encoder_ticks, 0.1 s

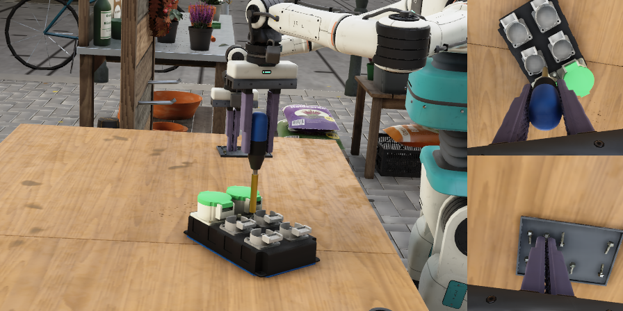R joints 64 34 -76 47 77 -74 -94, 576 -347 775, -1 3 -100, -96 -27 0, 3. L joints 80 61 -79 103 86 -93 -23, 451 316 964, 0 0 -100, 91 42 0, 36. Torso joints 409. Base. Camera 337 1789 1363, 10 -96 -27, -99 -12 6
2774,2433,1181,2580,2925,1200,981,3,2956,2738,1150,3223,3022,985,1785,36,409,0,0,2048

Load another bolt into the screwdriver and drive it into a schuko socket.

2773,2432,1182,2576,2926,1202,978,0,2946,2742,1146,3225,3015,994,1783,0,408,0,0,2048
